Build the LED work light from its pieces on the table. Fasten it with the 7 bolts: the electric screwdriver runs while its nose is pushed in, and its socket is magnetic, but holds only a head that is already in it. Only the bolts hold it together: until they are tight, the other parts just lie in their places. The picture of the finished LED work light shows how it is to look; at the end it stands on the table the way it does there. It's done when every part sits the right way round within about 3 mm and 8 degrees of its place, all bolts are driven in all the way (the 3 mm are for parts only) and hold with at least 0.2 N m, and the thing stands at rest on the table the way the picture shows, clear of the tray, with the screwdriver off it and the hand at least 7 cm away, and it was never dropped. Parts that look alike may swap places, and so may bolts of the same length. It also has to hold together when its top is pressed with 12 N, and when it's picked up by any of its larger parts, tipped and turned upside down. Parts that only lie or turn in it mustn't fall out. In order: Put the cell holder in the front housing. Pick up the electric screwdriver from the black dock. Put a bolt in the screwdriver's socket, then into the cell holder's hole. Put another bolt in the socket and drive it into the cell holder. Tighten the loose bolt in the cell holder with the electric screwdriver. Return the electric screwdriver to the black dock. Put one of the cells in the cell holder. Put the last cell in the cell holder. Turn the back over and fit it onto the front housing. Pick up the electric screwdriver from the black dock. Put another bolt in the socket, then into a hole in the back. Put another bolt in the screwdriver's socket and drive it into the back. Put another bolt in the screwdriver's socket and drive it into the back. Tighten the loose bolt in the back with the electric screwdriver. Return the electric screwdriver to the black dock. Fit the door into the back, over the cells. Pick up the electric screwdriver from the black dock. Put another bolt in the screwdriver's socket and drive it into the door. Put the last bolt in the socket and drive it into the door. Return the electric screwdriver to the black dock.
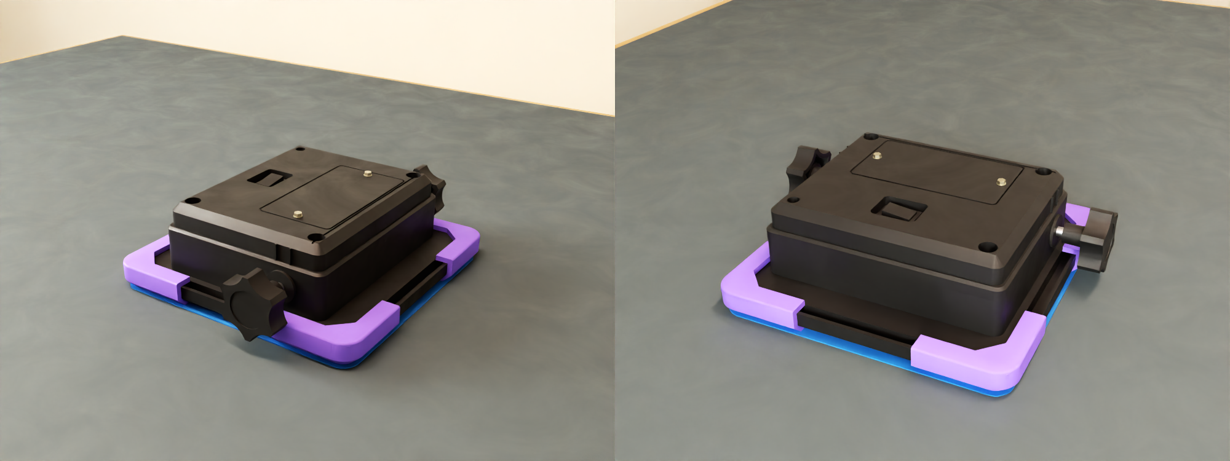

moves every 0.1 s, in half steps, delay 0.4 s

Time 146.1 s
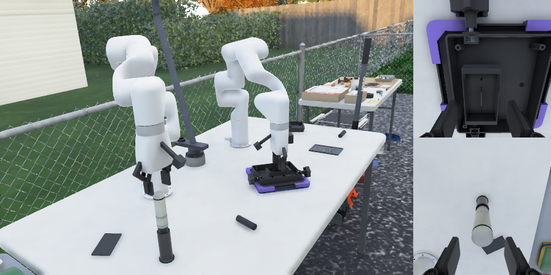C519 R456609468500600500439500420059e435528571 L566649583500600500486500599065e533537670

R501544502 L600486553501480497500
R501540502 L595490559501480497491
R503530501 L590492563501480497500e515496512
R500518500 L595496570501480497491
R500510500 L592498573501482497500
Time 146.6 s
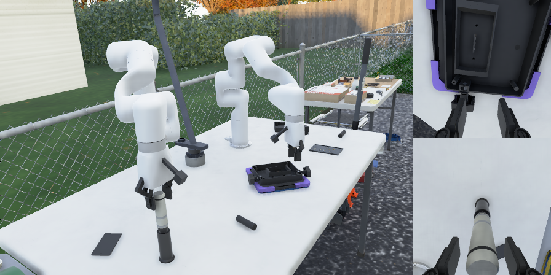C519 R456621468501600499439500420059e436529569 L586644592501600500474500596042e538535674

L588502574501482497492
R500502500 L588504576501480497500
R500500500500500500460 L585508579501480497492
R500500500500500500460 L582510580501480497500e516504492
R500500500500500500460 L580514583501480497496
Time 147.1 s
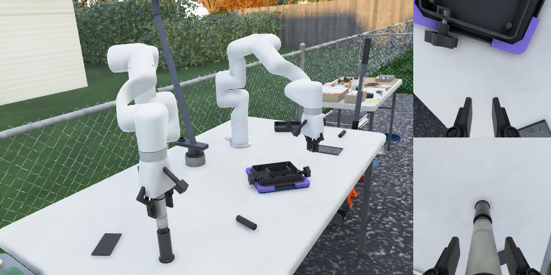C519 R456627468501600499439500420060e437529567 L610643609503600501457500590025e543534677

L578518584501480497500
R500500500500500500460 L576520584501480497500
R500500500500500500460 L569524587501482497500
R500500500500500500464 L563526589501482497500e528516482
L558530592502482499500
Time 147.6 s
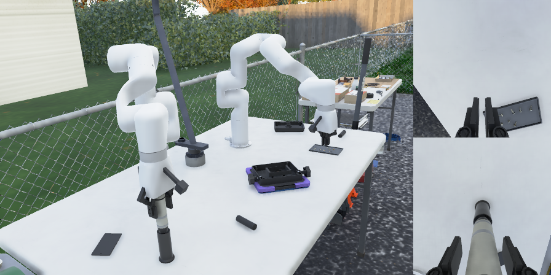C519 R456627468501600499439500420050e437529567 L631645630504600503442500581009e547535677

L552530582501482497500
R500500500 L544528576501484497500
L528524552501490497500
L516514530501494497500
L508508516
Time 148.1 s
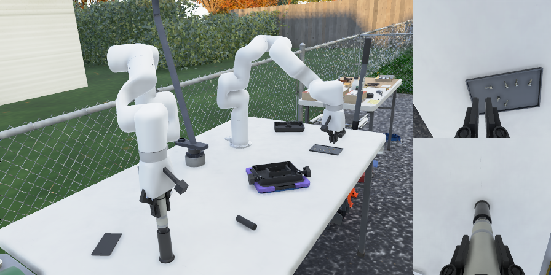C519 R456627468501600499439499420033e437529567 L648652653505600505429499571009e555538673

L503504508500498500500
hold
hold
hold
hold
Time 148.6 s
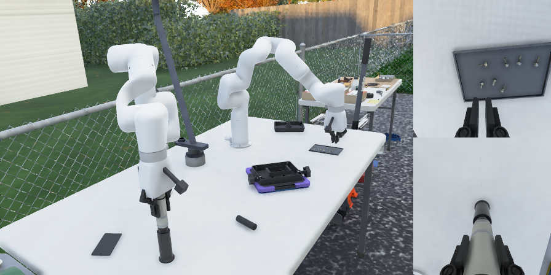C519 R456627468501600499439499420033e437529567 L653656663506600507424500565009e561541672

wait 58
R500496500 L500504500502502499500
R500492500 L502510499502504499500
R500476500 L502520499504506499500
R500456500 L506528500503508497500
R501432497 L504532499503508497500
R501418497 L501530502
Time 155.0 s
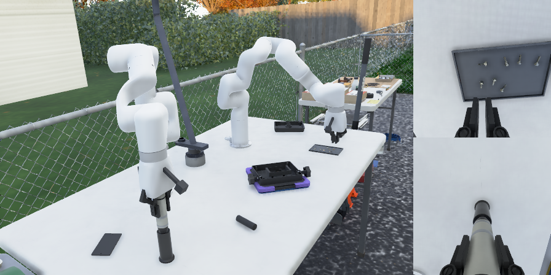C519 R456627468501600499439500420033e437529567 L653657663506600507425500566009e561541672

R501410497 L500520500
R502412499 L500514500
R499416498 L499510498500502500500
R499428498 L500508500e499506492
R499450498
